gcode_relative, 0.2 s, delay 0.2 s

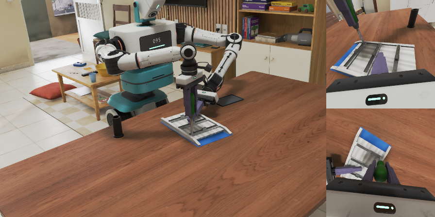R 554 -165 129, 0 0 -100, 21 -98 0, 35. L 450 -75 29, 19 -87 -46, -98 -21 -1, 0. Base. Camera 1553 -1097 722, -73 57 -39, 64 77 -7

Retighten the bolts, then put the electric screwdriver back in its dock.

T1 G91 G1 X-0.7 Y-1.2 Z-0.4 A0.0 B0.0 C0.0 S0.0
T2 G91 G1 X-0.3 Y0.0 Z0.5
